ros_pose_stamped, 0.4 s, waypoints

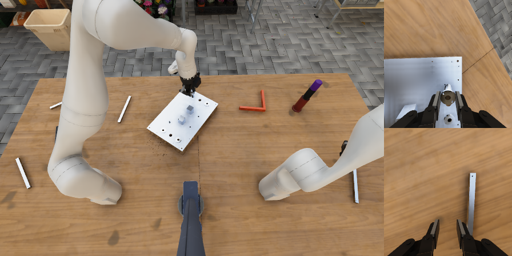R 178 -675 59, 0 0 -100, -36 -93 0, 32. L 511 -14 102, 14 -11 -98, 78 -60 17, 27. Camera -94 -2 808, 49 -1 -87, -2 -100 0
right_pose: {position: {x: 0.1776, y: -0.6751, z: 0.0593}, orientation: {x: 0.983, y: -0.184, z: 0.000, w: 0.002}}
right_gripper: {position: 0.0319}
left_pose: {position: {x: 0.5108, y: -0.0136, z: 0.1017}, orientation: {x: 0.893, y: 0.440, z: 0.038, w: 0.079}}
left_gripper: {position: 0.0268}

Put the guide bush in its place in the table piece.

right_pose: {position: {x: 0.1777, y: -0.6750, z: 0.0592}, orientation: {x: 0.983, y: -0.184, z: 0.000, w: 0.002}}
left_pose: {position: {x: 0.5184, y: -0.0196, z: 0.0998}, orientation: {x: 0.897, y: 0.442, z: 0.002, w: 0.001}}
left_gripper: {position: 0.0000}
